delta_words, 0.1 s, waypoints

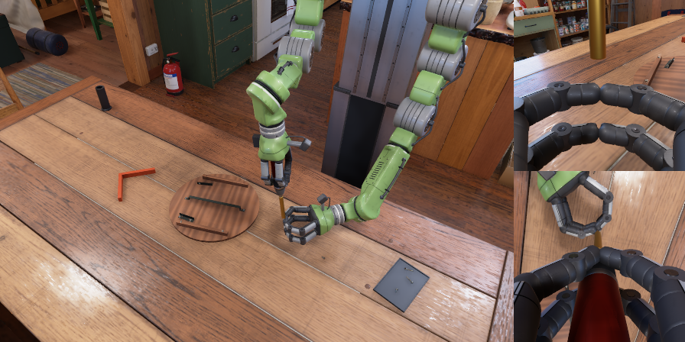R 55 664 690, 13 99 -6, -34 -2 -94, 0, tips 20 -5 145, 18 6 145, -18 8 145, -18 -11 146. L 74 851 680, -97 10 -23, -22 13 97, 0, tips 18 7 130, 18 -7 130, -18 -7 130, -18 7 130. Base. Camera 1710, 0 68 74, 100 0 0

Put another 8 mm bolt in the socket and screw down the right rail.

R left 1 up 1 cw 1t498509496i500487494m500487493r500514494 L right 7 down 5 near 1 tipnear 15 cw 9 tipright 3 open 4t500504501i500496501m500497501r500503500 B500500500
